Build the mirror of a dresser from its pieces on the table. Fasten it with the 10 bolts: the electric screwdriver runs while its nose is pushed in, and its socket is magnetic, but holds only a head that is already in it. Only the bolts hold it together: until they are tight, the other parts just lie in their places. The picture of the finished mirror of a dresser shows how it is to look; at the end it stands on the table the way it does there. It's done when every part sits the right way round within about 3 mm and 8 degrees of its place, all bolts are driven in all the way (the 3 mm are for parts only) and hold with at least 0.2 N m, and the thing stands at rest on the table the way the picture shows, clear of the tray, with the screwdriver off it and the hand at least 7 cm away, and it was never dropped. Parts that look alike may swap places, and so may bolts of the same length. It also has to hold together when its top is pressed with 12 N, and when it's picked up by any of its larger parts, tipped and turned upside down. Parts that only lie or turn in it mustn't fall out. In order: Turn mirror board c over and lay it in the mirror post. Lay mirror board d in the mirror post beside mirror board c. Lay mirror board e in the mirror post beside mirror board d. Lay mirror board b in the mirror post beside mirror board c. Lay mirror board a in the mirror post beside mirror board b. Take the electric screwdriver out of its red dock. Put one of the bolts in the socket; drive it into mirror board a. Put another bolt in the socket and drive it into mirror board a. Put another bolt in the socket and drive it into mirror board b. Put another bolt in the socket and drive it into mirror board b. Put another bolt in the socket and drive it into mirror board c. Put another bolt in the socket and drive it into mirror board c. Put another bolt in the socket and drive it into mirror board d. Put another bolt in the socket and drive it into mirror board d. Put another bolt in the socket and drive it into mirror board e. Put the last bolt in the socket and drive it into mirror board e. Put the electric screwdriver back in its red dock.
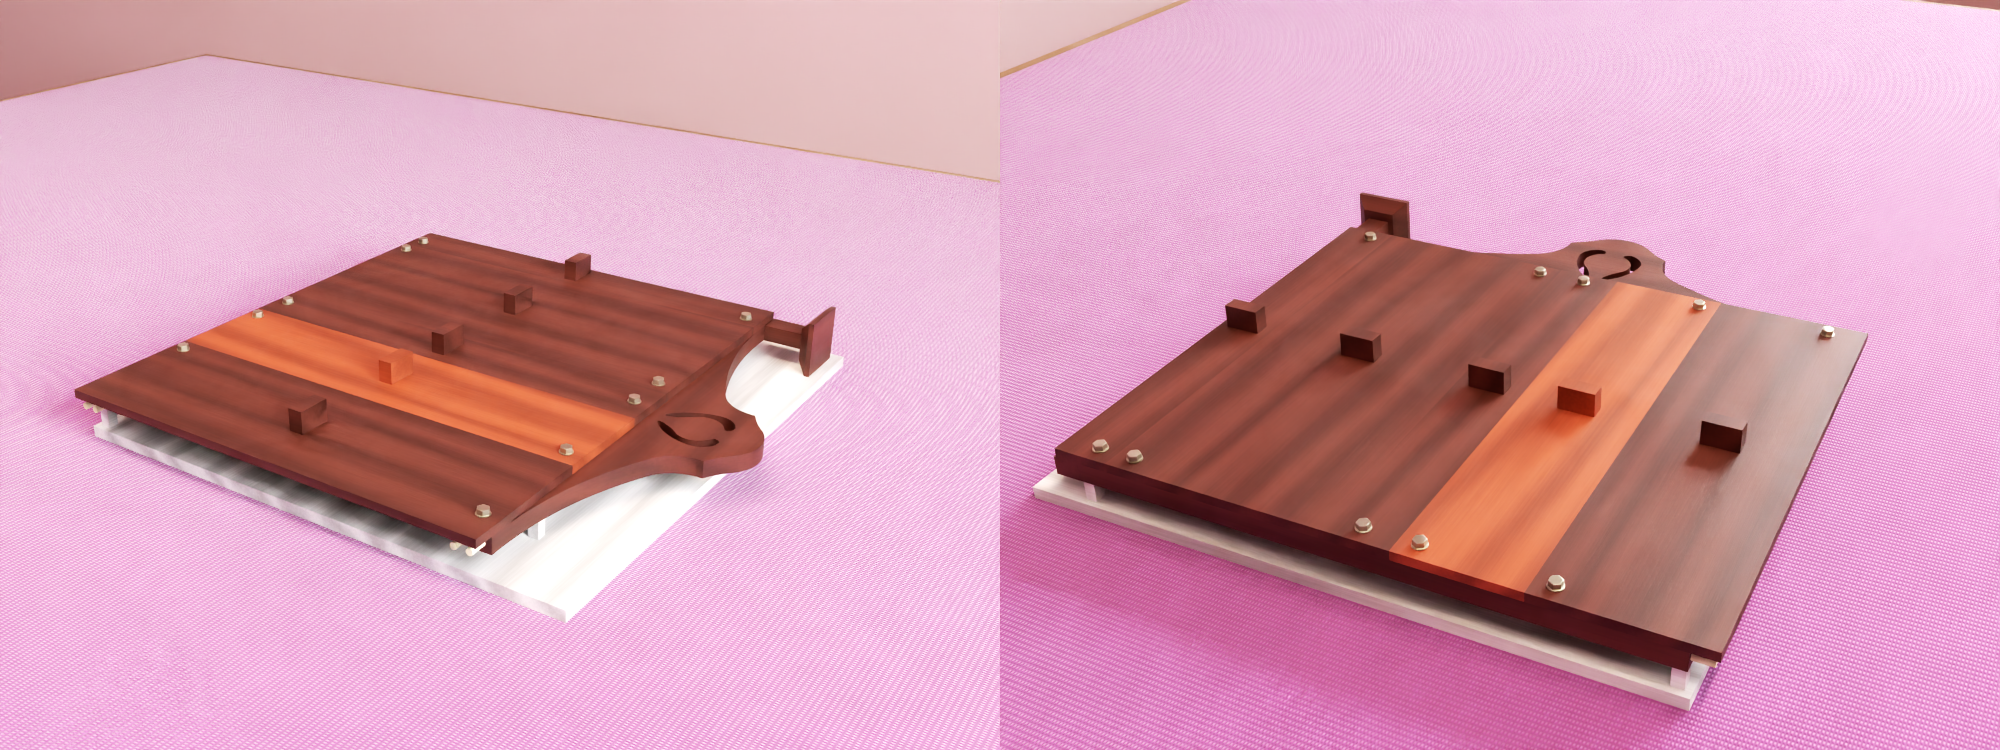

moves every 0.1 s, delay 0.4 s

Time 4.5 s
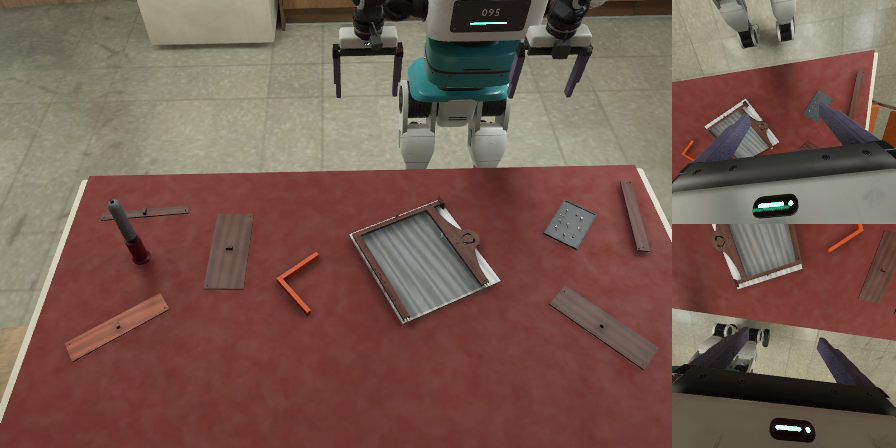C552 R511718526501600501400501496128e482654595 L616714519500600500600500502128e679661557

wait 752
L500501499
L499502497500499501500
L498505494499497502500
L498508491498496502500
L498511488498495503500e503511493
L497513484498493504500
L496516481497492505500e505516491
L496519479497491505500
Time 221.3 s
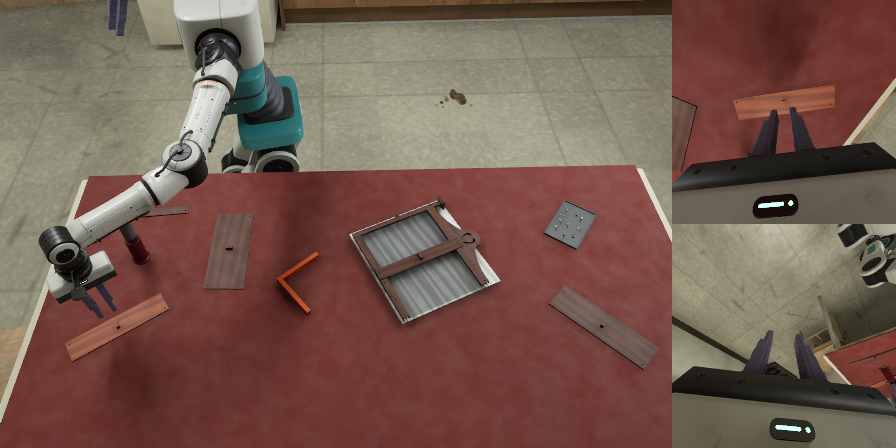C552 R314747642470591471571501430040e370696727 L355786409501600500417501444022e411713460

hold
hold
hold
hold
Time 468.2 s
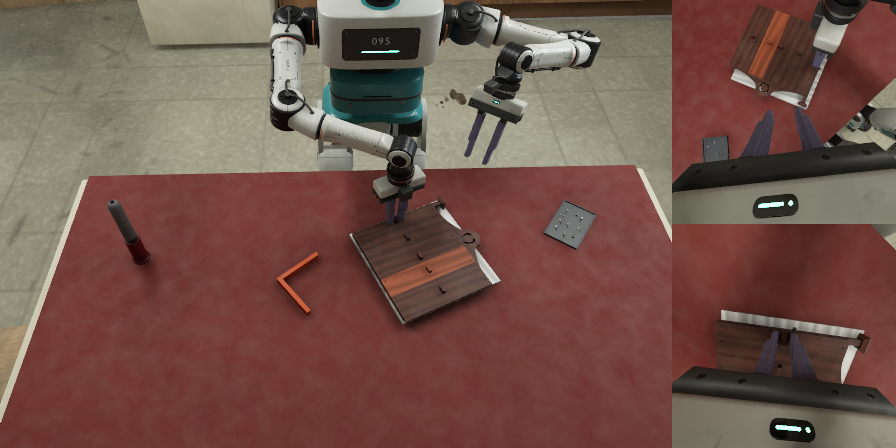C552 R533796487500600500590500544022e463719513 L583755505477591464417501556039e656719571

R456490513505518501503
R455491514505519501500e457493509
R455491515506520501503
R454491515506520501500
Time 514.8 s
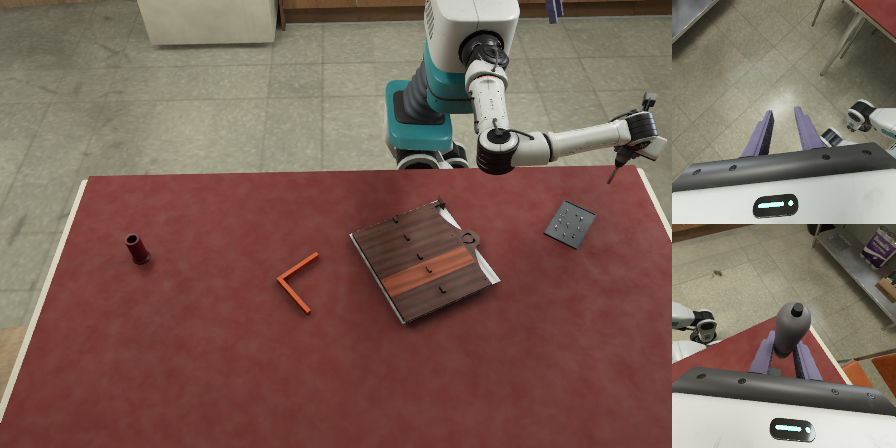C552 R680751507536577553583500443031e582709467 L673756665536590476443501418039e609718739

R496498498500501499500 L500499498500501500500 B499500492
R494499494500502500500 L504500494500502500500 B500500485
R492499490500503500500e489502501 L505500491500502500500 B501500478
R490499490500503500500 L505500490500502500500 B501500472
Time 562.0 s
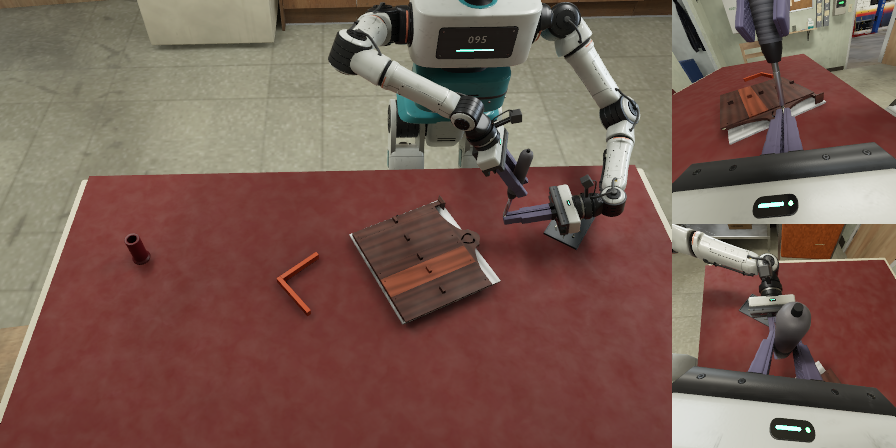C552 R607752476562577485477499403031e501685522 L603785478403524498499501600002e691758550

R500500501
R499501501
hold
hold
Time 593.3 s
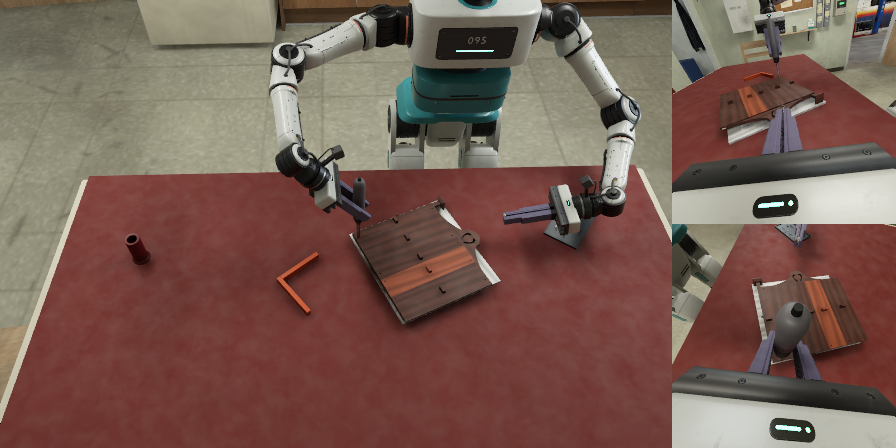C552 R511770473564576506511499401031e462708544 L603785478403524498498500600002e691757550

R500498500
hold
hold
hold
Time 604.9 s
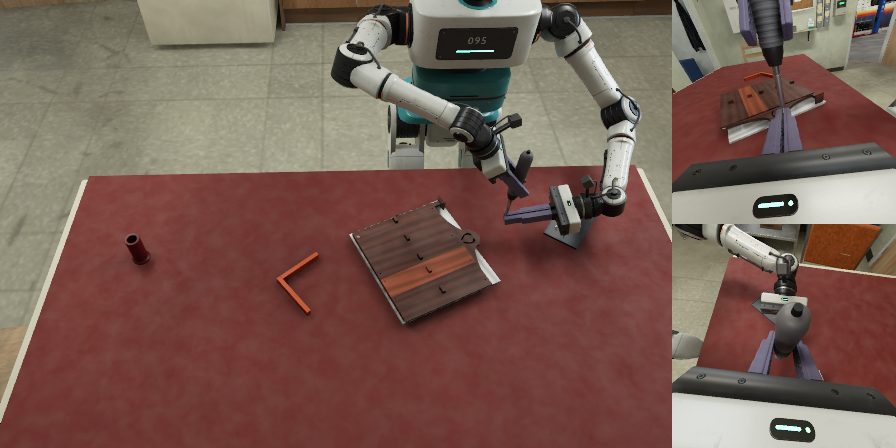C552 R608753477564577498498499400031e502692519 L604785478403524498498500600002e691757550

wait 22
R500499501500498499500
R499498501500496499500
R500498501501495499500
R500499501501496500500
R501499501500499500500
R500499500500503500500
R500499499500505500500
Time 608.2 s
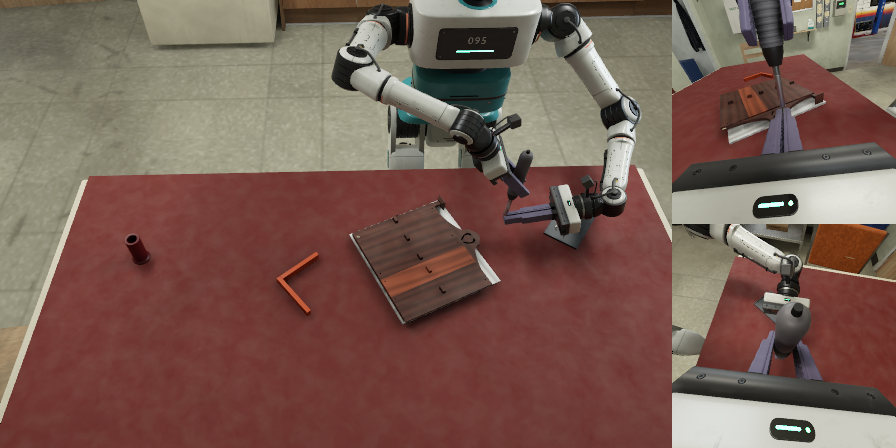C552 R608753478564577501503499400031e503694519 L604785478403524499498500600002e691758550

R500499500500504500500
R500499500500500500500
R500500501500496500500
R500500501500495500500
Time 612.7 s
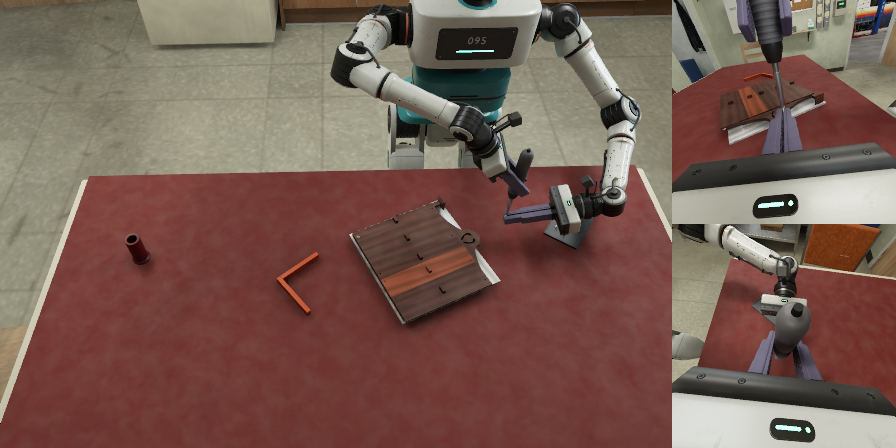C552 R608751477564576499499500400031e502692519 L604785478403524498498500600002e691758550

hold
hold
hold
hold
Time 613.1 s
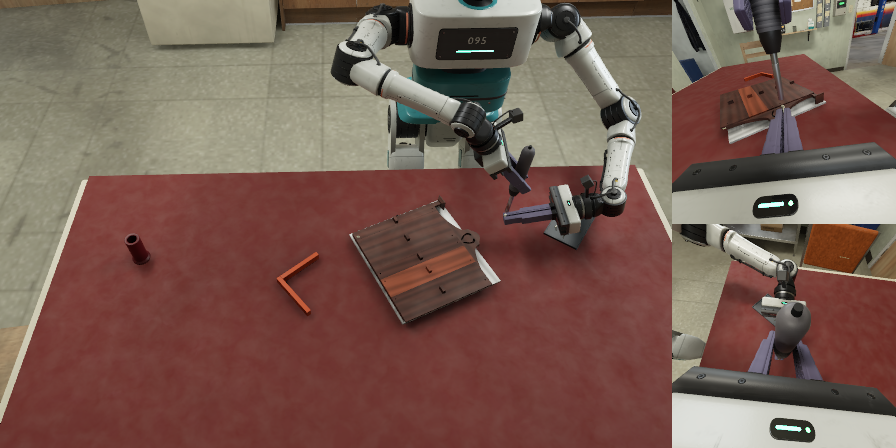C552 R608749477564577499499499400031e502691519 L604785478403524498498500600002e691758550

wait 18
R500500500500499500500
R500500501500498500500
hold
hold
hold
hold
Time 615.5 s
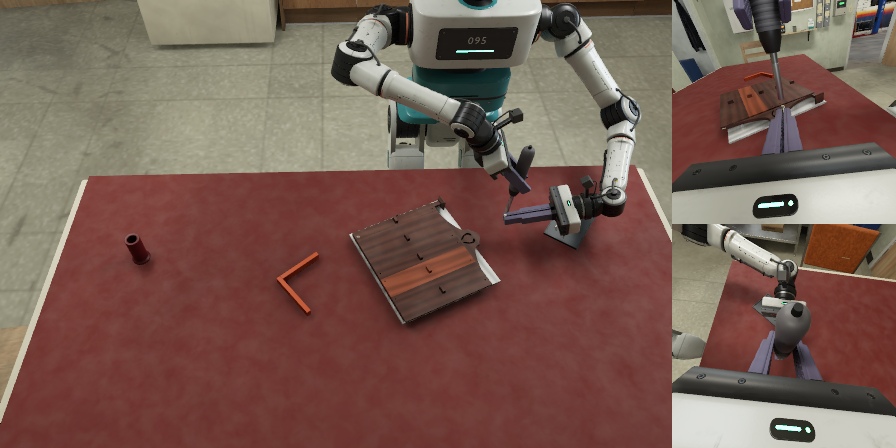C552 R608749477564577499499499400031e502691519 L604785478403524498498500600002e691758550

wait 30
R499500500
R499502500
R500503500
R500504500
R500504500 L500499500
R500503500
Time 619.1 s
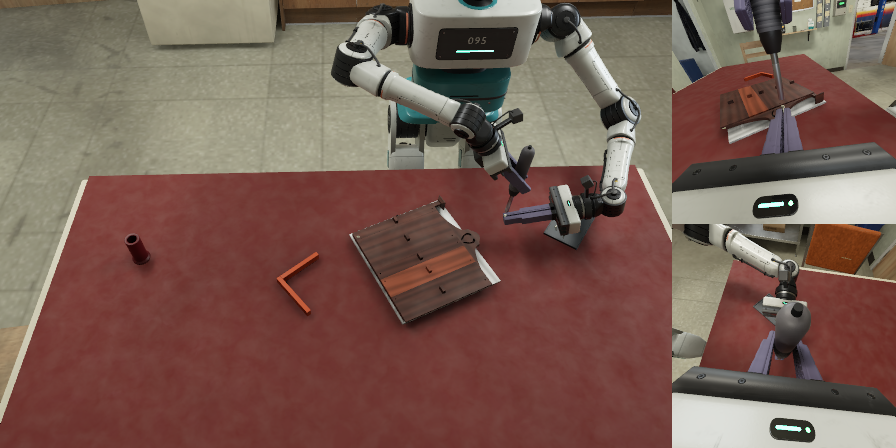C552 R608750477564577500501500400031e502691519 L604785478403524498498500600002e691758550

R500502500
R499502500
R499501500
R500500500
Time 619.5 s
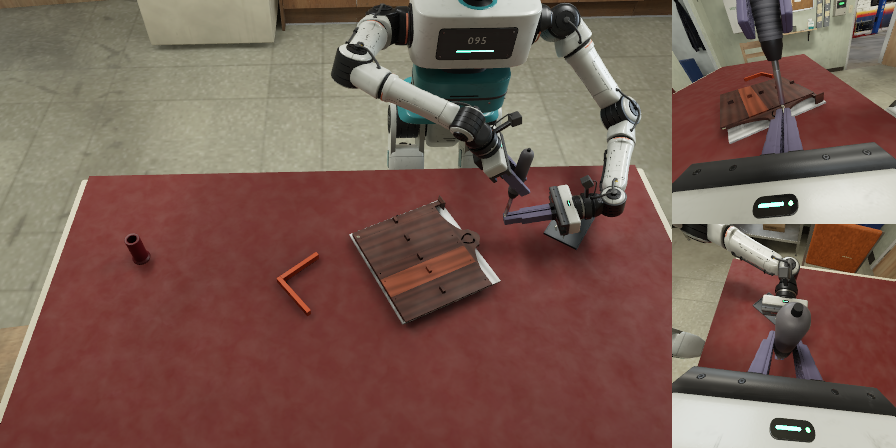C552 R608752477564576500500500400031e502692519 L604785478403524498498500600002e691758550

R500500500
R500501500
hold
hold
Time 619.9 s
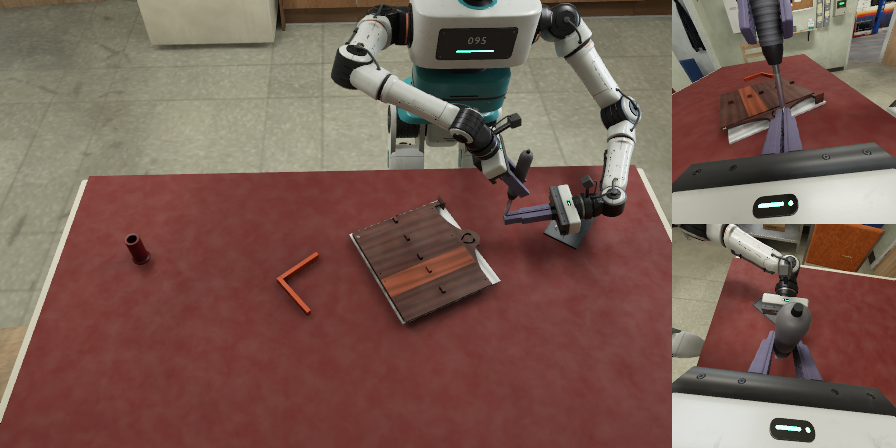C552 R608753477564576500501500400031e502693519 L604785478403524498498500600002e691758550

hold
hold
hold
hold
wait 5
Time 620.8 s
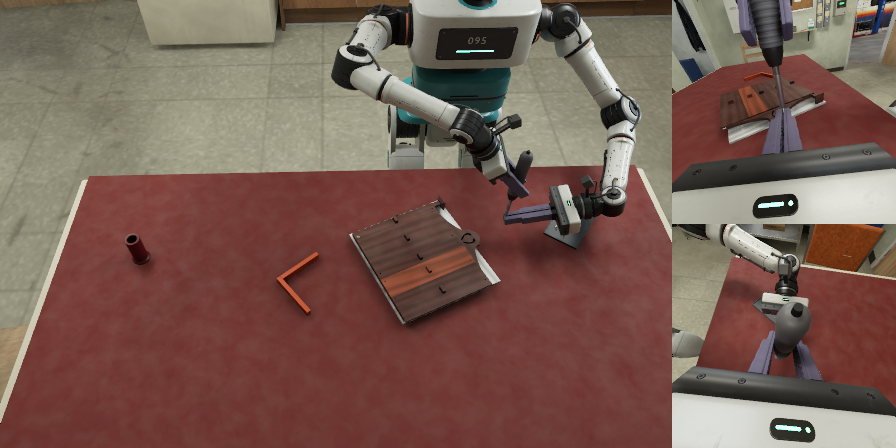C552 R608753477564577500501500400031e503693519 L604785478403524498498500600002e691758550

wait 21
R500499501500498499500
R500498501500496499500
R500498501500496500500
R500498501500496500500
R500499501500499500500
R500499500500502500500
R500499500500504500500
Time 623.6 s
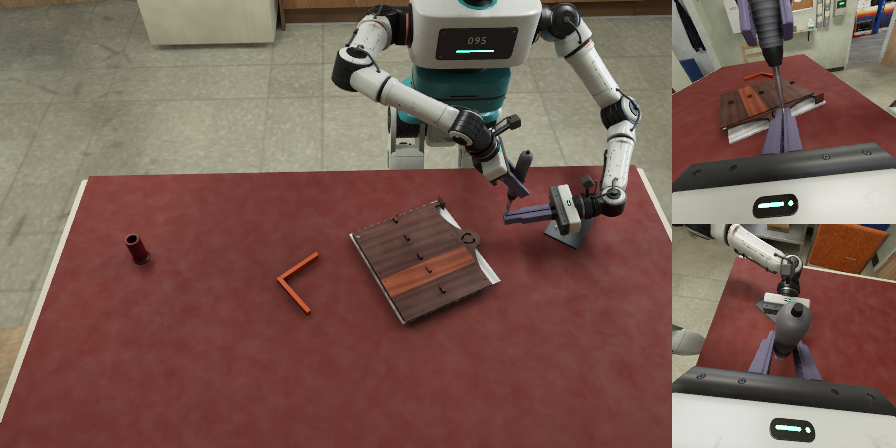C552 R608753477565576502504500400031e503694518 L604785478403524498498500600002e691758550

R500499499500505499500
R500499499500505499500
R500499499501505500500
R500499499501505500500
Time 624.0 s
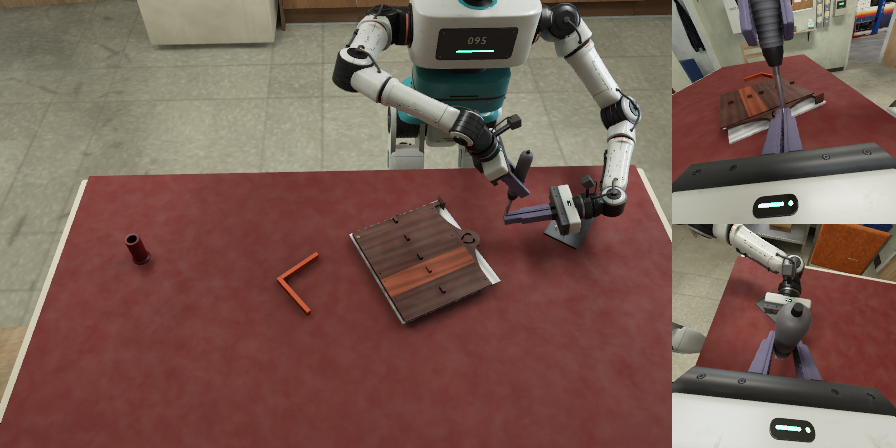C552 R608753478564577503505499400031e503694518 L604785478403524498498500600002e691758550

R500499500500505500500
R499499501500501500500
R499499501500497500500
R499500501500495499500
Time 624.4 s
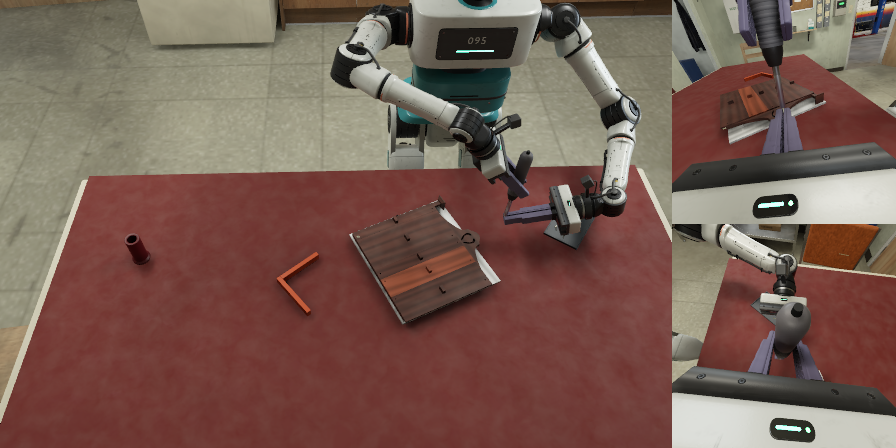C552 R608753477565576498497500400031e502692519 L604785478403524498498500600002e691758550

R500500501500495500500
hold
R500500501500499500500
hold
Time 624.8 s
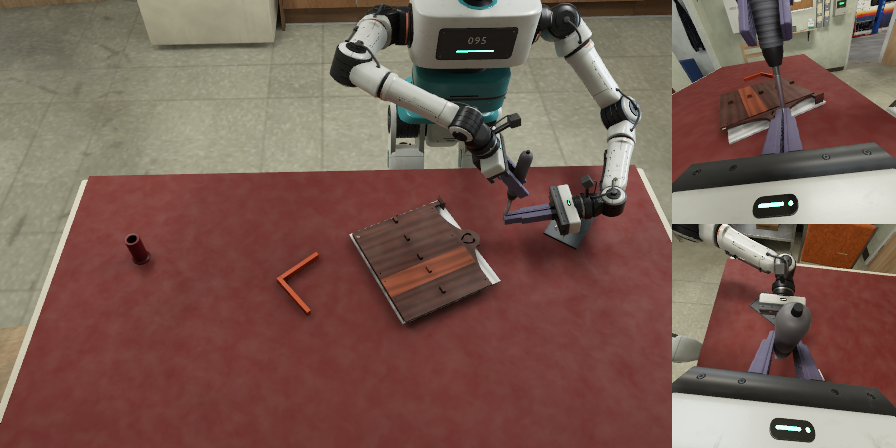C552 R608753477564576497496499400031e502692519 L604785478403524498498500600002e691758550

hold
hold
hold
hold
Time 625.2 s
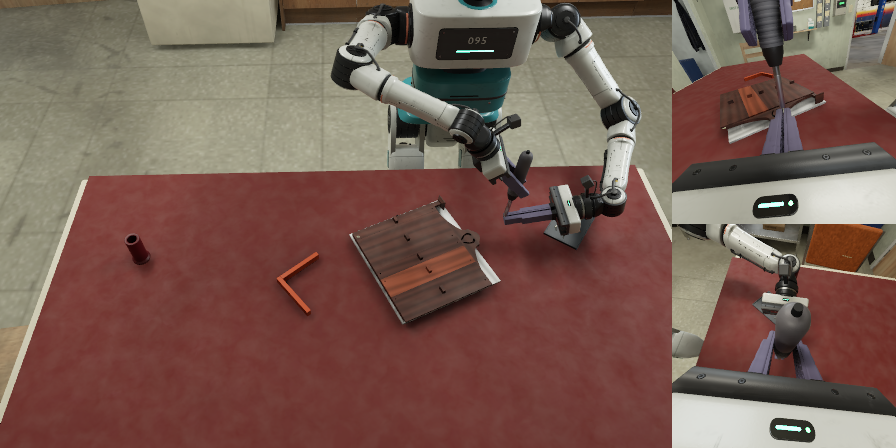C552 R608753477565576500501499400031e502693519 L604785478403524498498500600002e691758550

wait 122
L500500500499500500515
L500500500499500500507
hold
hold
hold
L500500501501500500496
R498498500 L501500501
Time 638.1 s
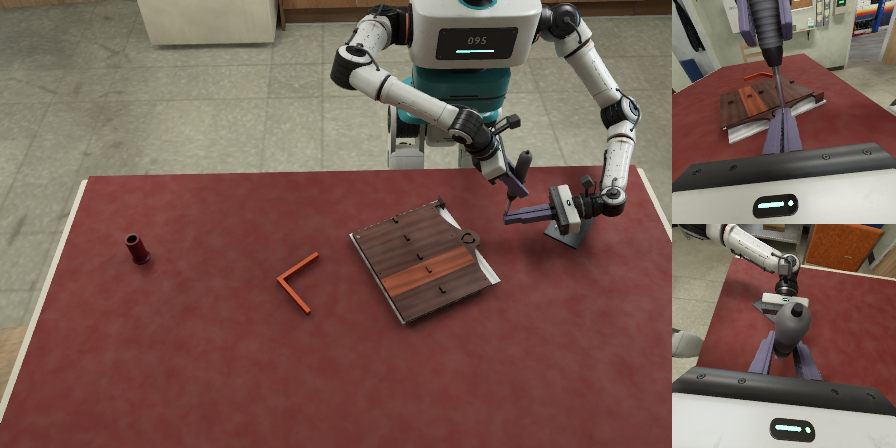C552 R608753477565576500501499400031e502693519 L604785478403524498498501600002e691758550

R492497500 L507499500
R484497502 L514498501500499497500
R475499509 L519499503500497489500
R466501515 L524500506500495482496
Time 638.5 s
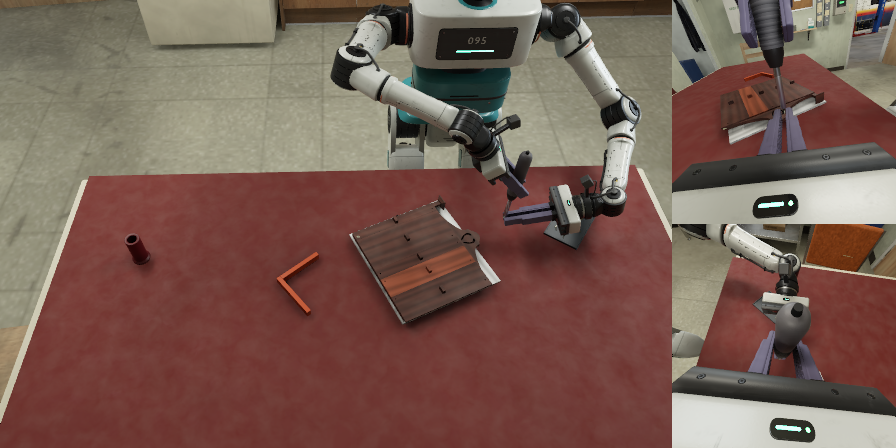C552 R608754478565576500501500400031e502693519 L604785478403524498498501600008e691757550

R460502520500499500500 L527501508501493477500
R456503522 L529503508503492473500
R455504523501498501500 L530502509504492472500
R455504523 L531501509504493473500
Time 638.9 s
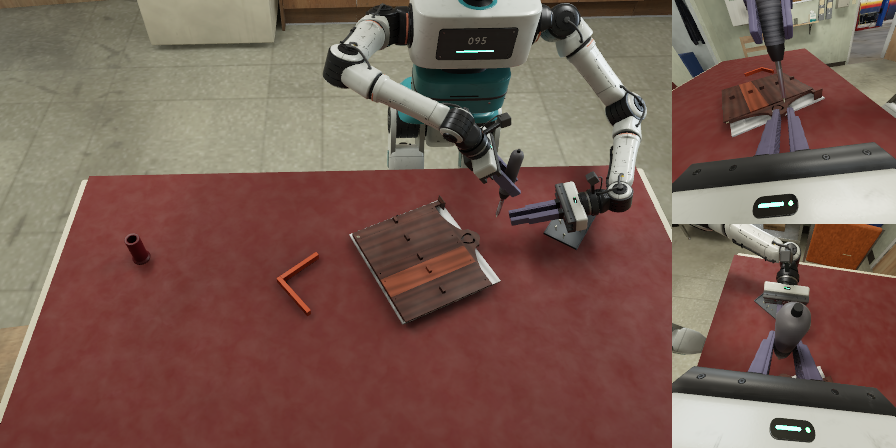C552 R601753479565576500500499400031e496693521 L609784479405531496496500600013e696754552

R456505523e465504530 L531502510505492474500
R460507521 L532502510506490474500
R472513515500499500500 L535501510507487475500
R483520509 L536502511508484477500
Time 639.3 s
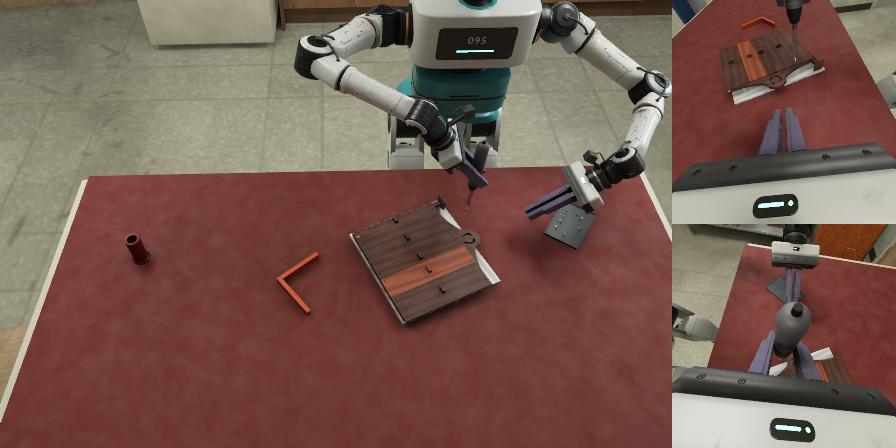C552 R582755488565576500502499400031e478694531 L622785483425565488485500599008e708740556

R493520504501499501500 L537503512509481481500
R498514501 L537503514509479483500
R500507500 L536503514510477485500
L535505515510477487500
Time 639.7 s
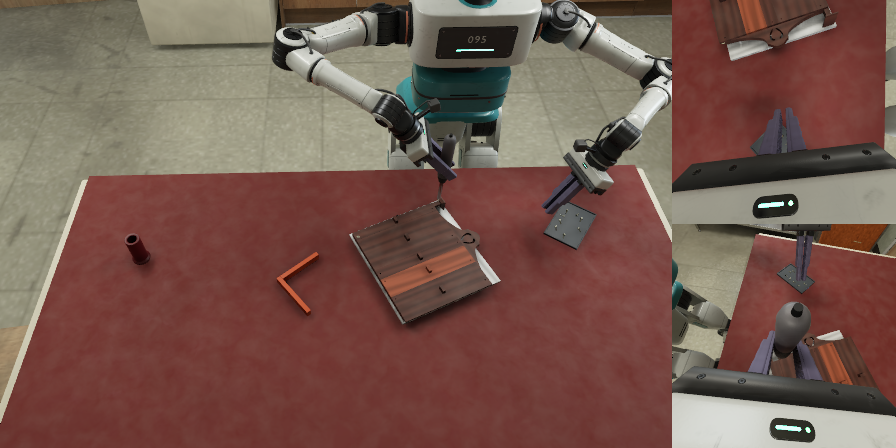C552 R566759497565576501502499400031e464697543 L636785487458590486469501595008e710730555

L533508514510478488500
L529513513510481490500
L518520509507487494500
L508524505504494497500
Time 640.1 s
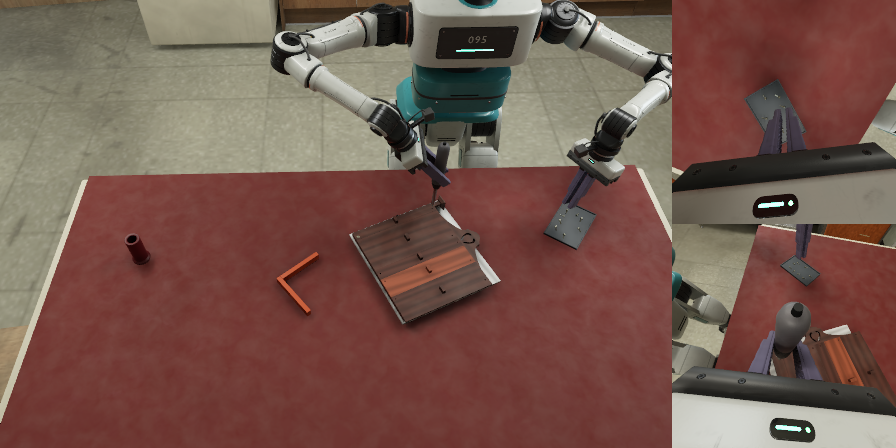C552 R564765497564577502503500400031e464700543 L650786492485598489445501583008e711726554

L503521502
L501514500
L500507500
hold
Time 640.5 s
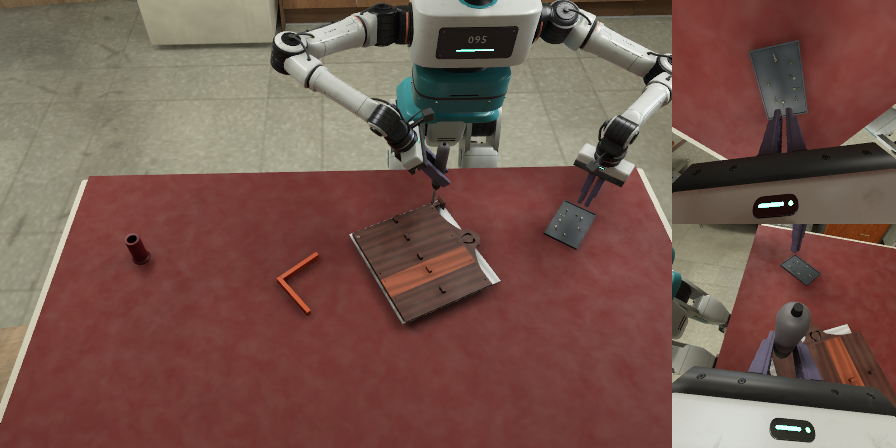C552 R564765498564577502503500400031e464700543 L664792498502600502421500561008e710727554

hold
hold
hold
hold
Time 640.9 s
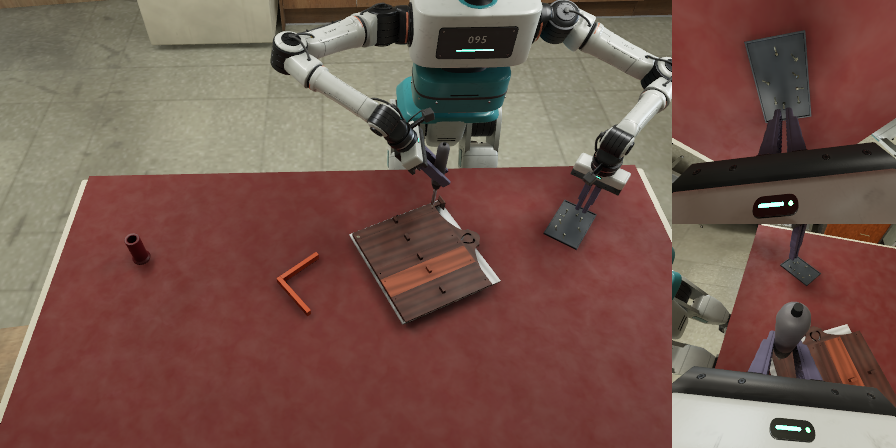C552 R564765498564577502503500400031e464700543 L665799499503600504420500560008e710729554

hold
hold
hold
hold
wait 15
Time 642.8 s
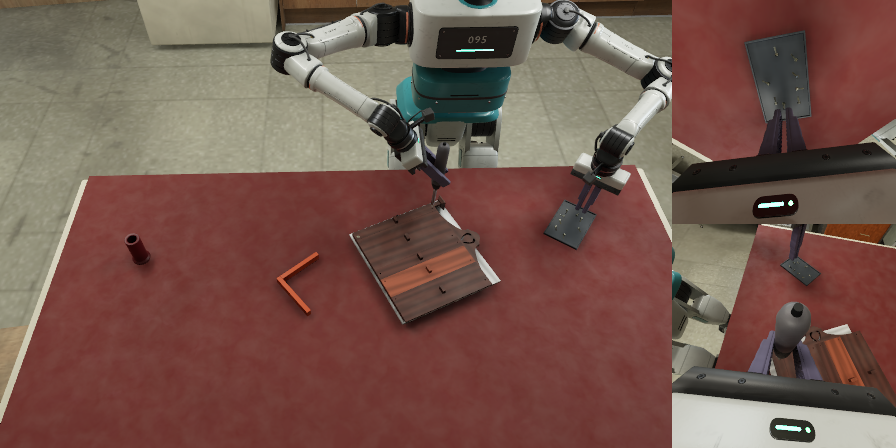C552 R564765498564577502503500400031e464700543 L665799499503600504420500560008e710729554

hold
hold
hold
hold
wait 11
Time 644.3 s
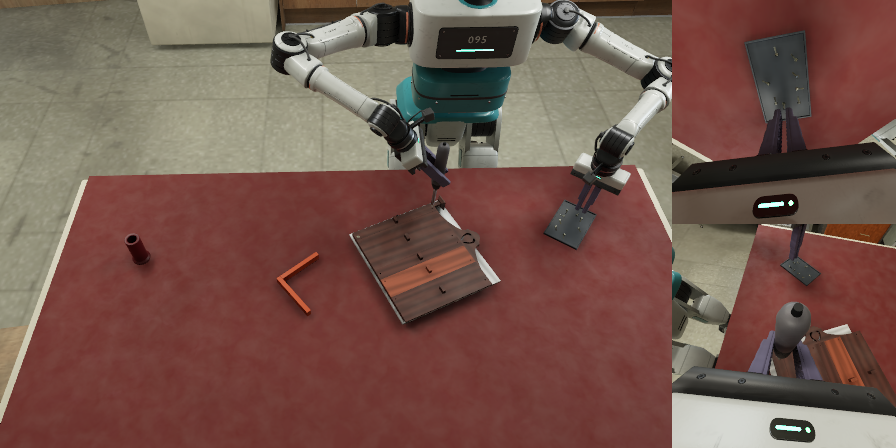C552 R564765498564577502503500400031e464700543 L665799499503600504420500560008e710729554

hold
hold
hold
hold
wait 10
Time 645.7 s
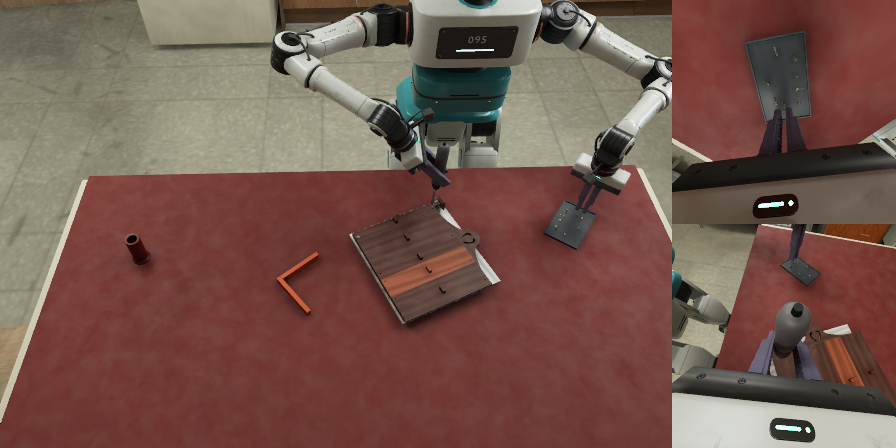C552 R564765498564577502503500400031e464700543 L665799499503600504420500560008e710729554

hold
hold
hold
hold
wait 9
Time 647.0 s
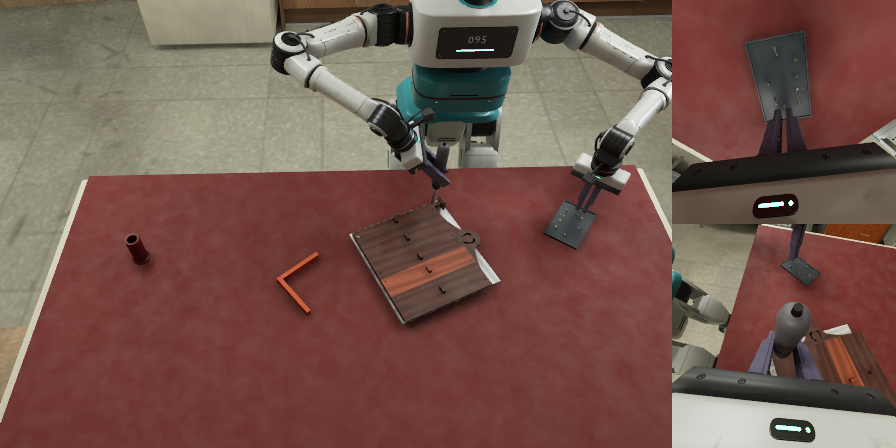C552 R564765498564577502503500400031e464700543 L665799499503600504420500560008e710729554

hold
hold
hold
hold
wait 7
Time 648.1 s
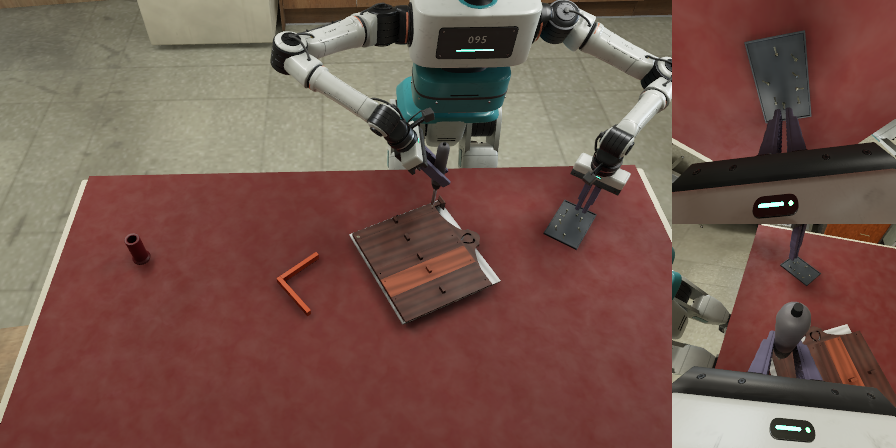C552 R564765498564577502503500400031e464700543 L665799499503600504420500560008e710729554

L500502501500499500500
L500505501500498500500
R500499499 L500508501500497500500
R500500499 L500509501
L500508500
R500500500 L499506500
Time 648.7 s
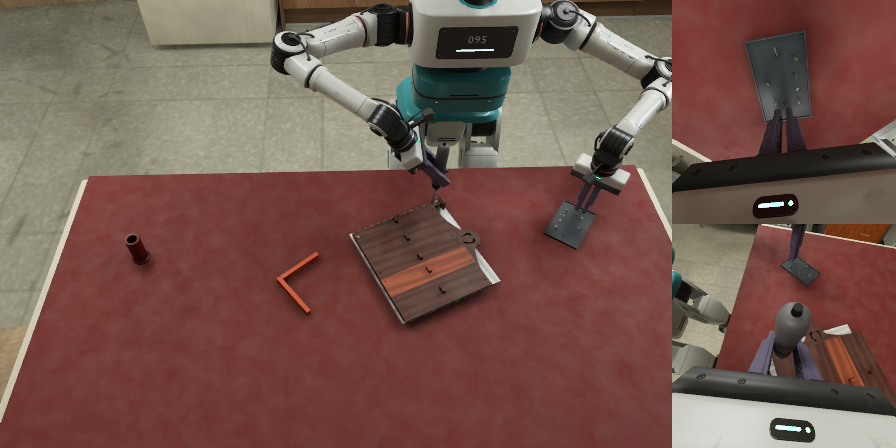C552 R564765498564577502503500400031e464700543 L665799499503600504420500560008e710729554

R500500500 L499504500
R500501499
R500502499 L500501500500500500497
R500502500
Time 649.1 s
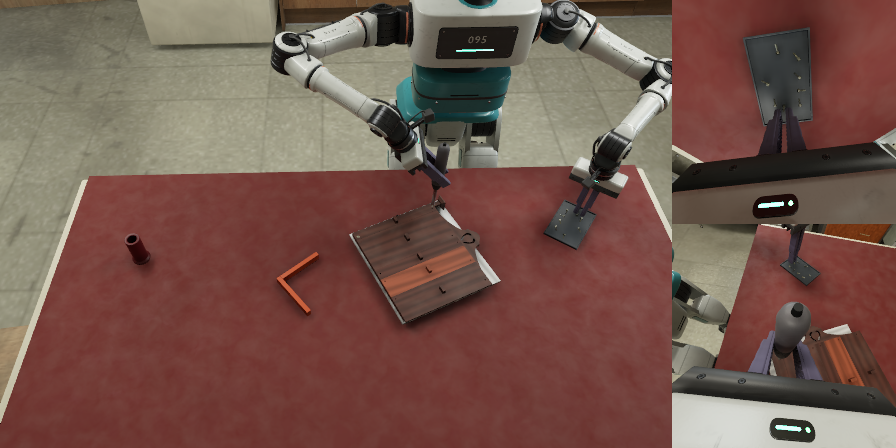C552 R564766497564577502503500400031e464700543 L665803499503600504418500558008e710731554

R500501500
R500500500
R500500500 L501501500500500500497
R500501500
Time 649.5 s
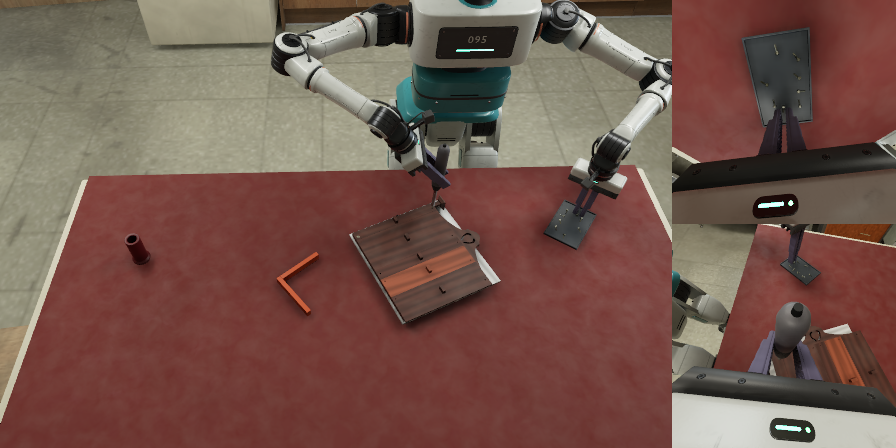C552 R564767497564577502503500400031e464701543 L664804499503600504418500558008e709731554

R500502500
R500502500 L500501500500500500506
R500502500
hold
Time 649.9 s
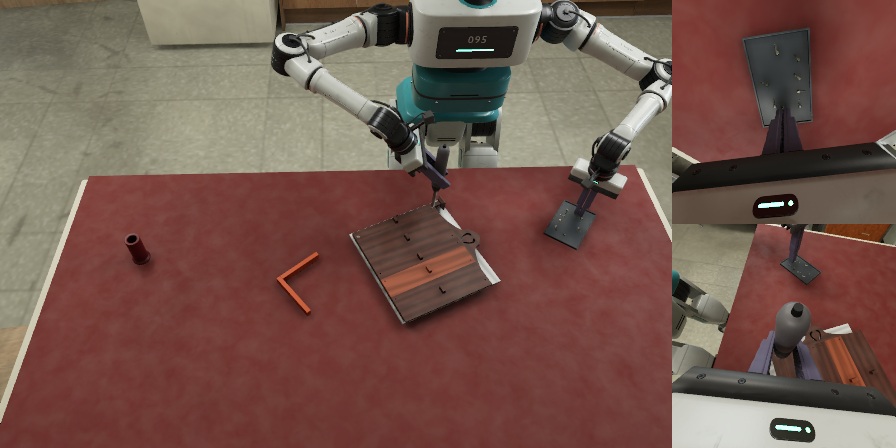C552 R564767497564577502503500400031e464701543 L664804499503600504418500558002e710731554

hold
hold
hold
hold
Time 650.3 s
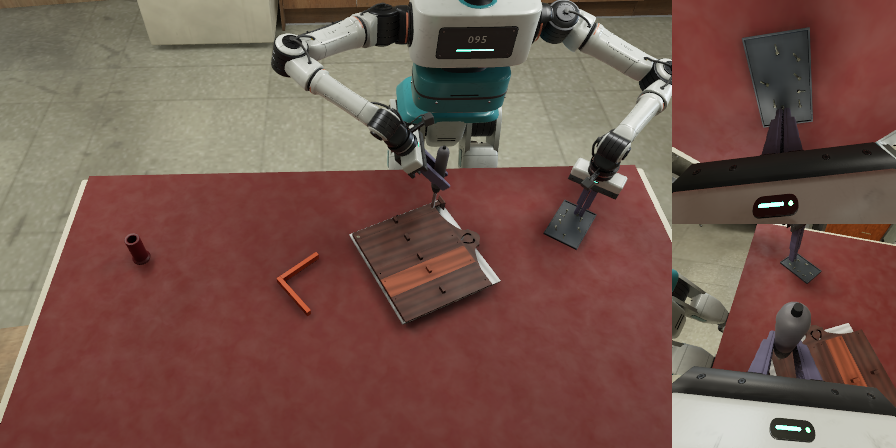C552 R564768497564577502503500400031e464701543 L664804499503600504418500558002e710731554

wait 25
R500501500 L500497500
R500504500 L501491501
R500505500 L500482500
R499507500 L498475499500501500500
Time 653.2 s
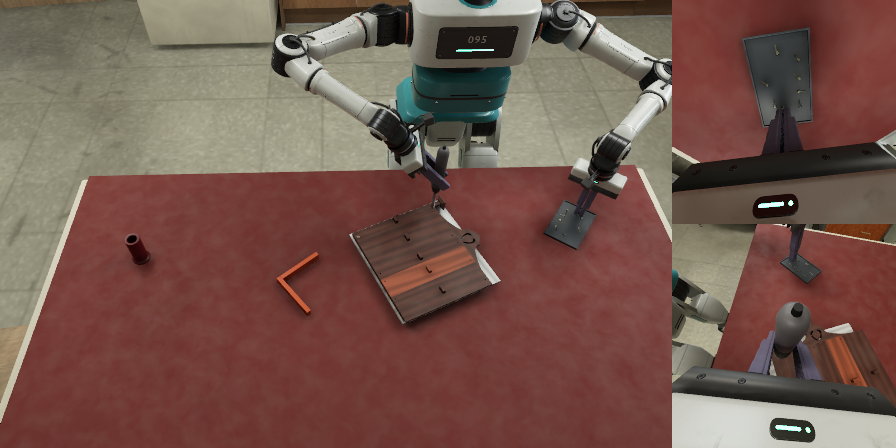C552 R564768497564577502503500400031e464701543 L664804499503600504418500558002e710731554

R499507500 L490475495497506503500e502490498
R500506500 L478481490493514506500
R500505500 L469487487491520509500
L464492485490523512500
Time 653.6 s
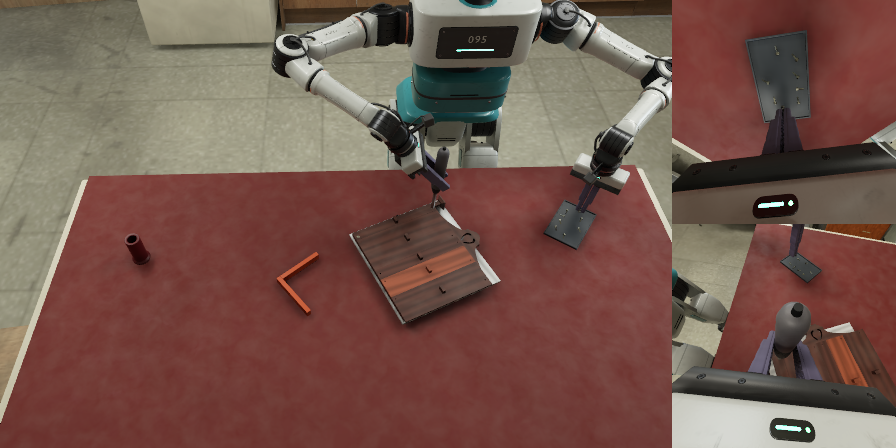C552 R564769497564577502503500400031e464702542 L664798499503600504418501558002e710730554

L463495485490523513500
R500505500 L462496486491523514500
L461496486491522517500
L462496486492519520500
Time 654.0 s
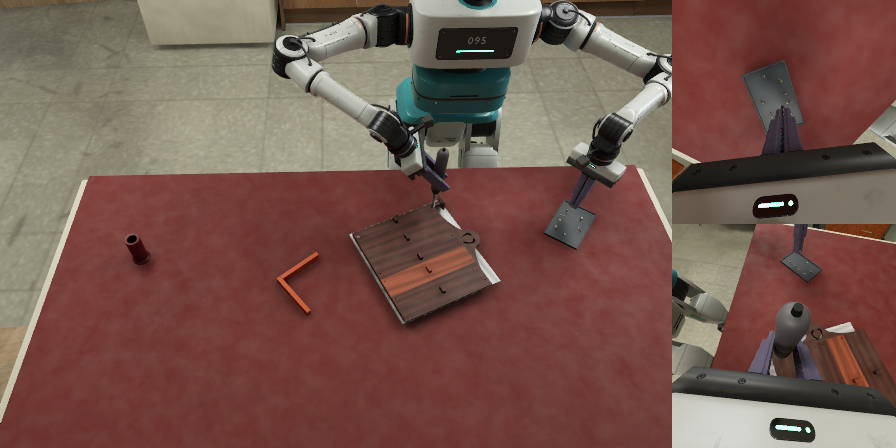C552 R564770497564577502503500400031e464703542 L654790495492599493434500575002e710727553

R500505500 L462496488492516523500
L463497489493513525500
R500505500 L465497489494511526500
L467497489494509527500
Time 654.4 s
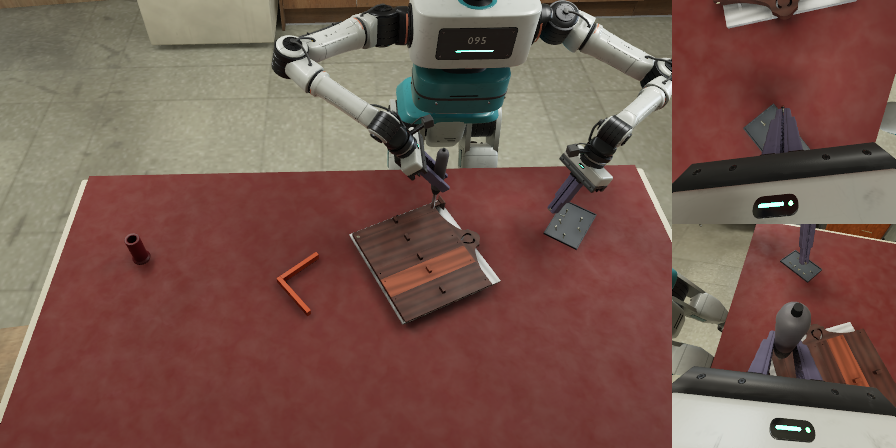C552 R564770497564577502503500400031e464703542 L637789489466593487464500593002e709730553

R500505500 L468497490495508527500
R500505500 L469497491496507527500
L471496492498507525500
R500505500 L475496493498506523500
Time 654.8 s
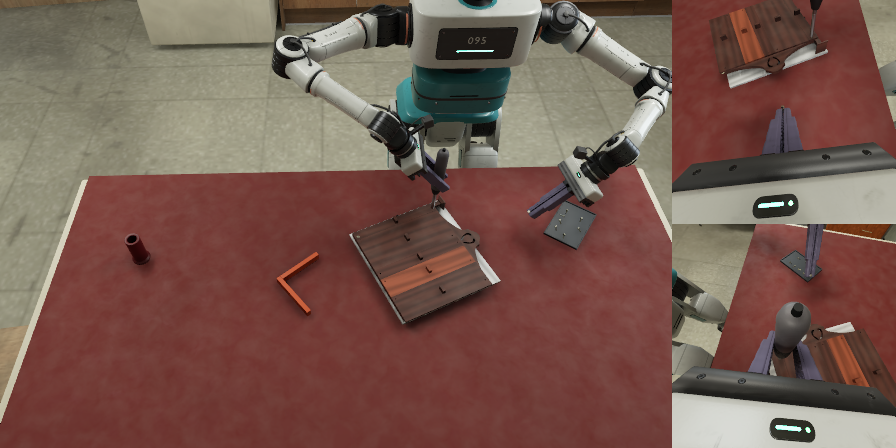C552 R564770497564577502503500400031e464703542 L621787484431572488483500599002e708737554

L480497495499505518500
R500505500 L487499497499504512500
L493499499499502506500
R500505500 L497500500500500502500
